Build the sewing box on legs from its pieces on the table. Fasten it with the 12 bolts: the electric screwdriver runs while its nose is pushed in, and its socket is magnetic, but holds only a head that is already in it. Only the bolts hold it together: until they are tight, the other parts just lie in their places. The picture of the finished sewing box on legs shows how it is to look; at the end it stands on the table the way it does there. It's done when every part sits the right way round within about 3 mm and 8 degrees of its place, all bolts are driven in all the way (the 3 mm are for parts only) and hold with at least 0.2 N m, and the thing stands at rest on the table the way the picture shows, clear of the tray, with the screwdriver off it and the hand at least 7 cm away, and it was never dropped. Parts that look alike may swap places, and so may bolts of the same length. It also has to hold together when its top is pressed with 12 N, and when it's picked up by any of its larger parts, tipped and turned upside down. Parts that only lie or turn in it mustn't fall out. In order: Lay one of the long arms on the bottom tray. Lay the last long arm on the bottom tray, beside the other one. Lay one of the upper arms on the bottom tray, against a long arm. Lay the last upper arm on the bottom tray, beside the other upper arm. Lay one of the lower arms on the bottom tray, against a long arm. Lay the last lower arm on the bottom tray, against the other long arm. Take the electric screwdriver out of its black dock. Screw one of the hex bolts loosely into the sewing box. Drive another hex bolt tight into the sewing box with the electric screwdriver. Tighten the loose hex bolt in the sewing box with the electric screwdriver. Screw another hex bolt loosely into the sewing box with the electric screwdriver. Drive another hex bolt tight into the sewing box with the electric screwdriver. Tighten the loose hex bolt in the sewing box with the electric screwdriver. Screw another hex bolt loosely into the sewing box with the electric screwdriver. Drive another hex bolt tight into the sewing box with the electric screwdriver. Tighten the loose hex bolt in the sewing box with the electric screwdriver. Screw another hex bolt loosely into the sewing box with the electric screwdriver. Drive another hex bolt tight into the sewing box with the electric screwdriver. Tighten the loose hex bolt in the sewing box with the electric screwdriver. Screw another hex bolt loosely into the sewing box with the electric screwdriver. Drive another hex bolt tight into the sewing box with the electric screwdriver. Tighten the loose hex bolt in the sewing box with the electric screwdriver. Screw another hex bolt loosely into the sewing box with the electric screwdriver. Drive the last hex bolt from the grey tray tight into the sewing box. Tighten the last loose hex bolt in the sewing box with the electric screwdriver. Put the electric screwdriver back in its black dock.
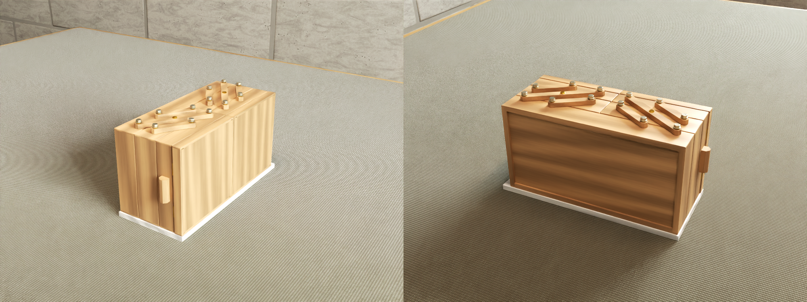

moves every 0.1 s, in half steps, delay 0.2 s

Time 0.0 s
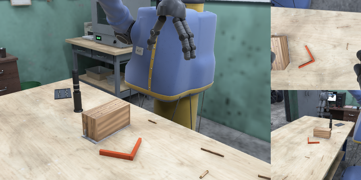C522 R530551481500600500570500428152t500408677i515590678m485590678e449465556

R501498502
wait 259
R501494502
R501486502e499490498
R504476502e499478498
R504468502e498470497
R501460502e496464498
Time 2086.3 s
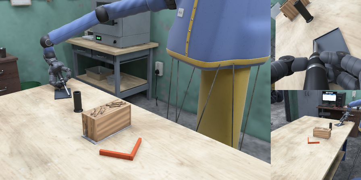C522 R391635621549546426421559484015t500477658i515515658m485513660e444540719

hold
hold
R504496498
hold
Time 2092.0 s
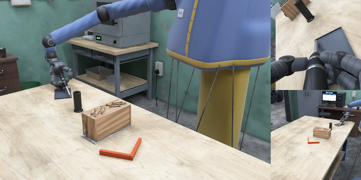C522 R392635621549546426421559484015t500477659i515515658m485514660e446540722

R506494496486486530500m500488491
R506496496486484530500
R504496498486484528500
R504496498486486528500
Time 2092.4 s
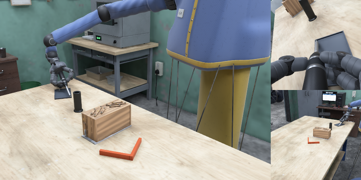C522 R393635621547547425414542472015t500477659i515515658m485514660e447539724

R504498500486486530500
R504496500486486530500
R504496498484486528500
R504496496484484528500
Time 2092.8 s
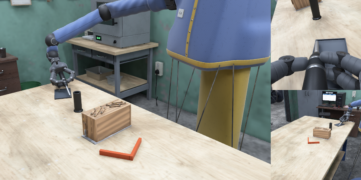C522 R393635621545549425411516457015t500476659i515515658m485514660e449537726

R504496496486484528500
R506496498486486528500
R506498498486486528500i500492498
R506498498486486530500
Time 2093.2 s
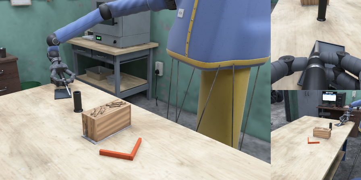C522 R393635621544548424416492447015t500476659i515515658m485514660e450536728

R504496498486486530500
R504496498486486528500
R504498498486486528500
R504498498484486528500
